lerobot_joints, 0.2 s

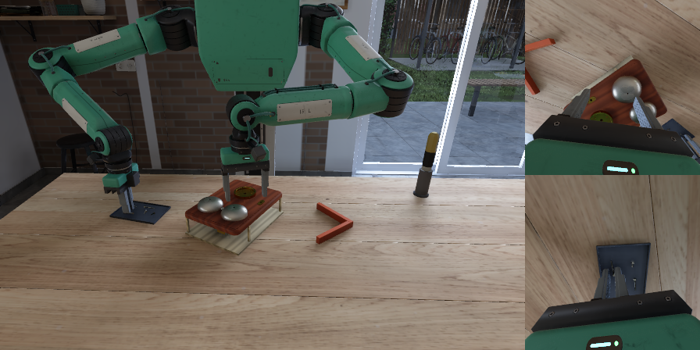R joints 57 64 -92 112 -117 67 -30, 448 -343 28, 0 0 -100, -99 12 0, 10. L joints 68 20 -86 96 69 -88 90, 541 18 131, -1 1 -100, 26 -97 -1, 83. Torso joints 700. Base. Camera 1284 92 537, -90 -4 -43, -4 100 -1
{"right_j1.pos": 56.6, "right_j2.pos": 64.1, "right_j3.pos": -92.0, "right_j4.pos": 111.8, "right_j5.pos": -117.3, "right_j6.pos": 66.5, "right_j7.pos": -29.7, "right_grip.pos": 9, "left_j1.pos": 68.2, "left_j2.pos": 20.5, "left_j3.pos": -85.9, "left_j4.pos": 95.8, "left_j5.pos": 69.5, "left_j6.pos": -88.3, "left_j7.pos": 90.1, "left_grip.pos": 75, "t1.pos": 700.4, "forward.pos": 0.0, "left.pos": 0.0, "turn_left.pos": 0.0}

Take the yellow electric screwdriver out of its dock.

{"right_j1.pos": 56.6, "right_j2.pos": 64.2, "right_j3.pos": -92.0, "right_j4.pos": 111.9, "right_j5.pos": -117.4, "right_j6.pos": 66.5, "right_j7.pos": -29.7, "right_grip.pos": 9, "left_j1.pos": 68.3, "left_j2.pos": 27.7, "left_j3.pos": -84.9, "left_j4.pos": 103.4, "left_j5.pos": 70.3, "left_j6.pos": -89.5, "left_j7.pos": 89.1, "left_grip.pos": 71, "t1.pos": 700.4, "forward.pos": 0.0, "left.pos": 0.2, "turn_left.pos": 0.0}
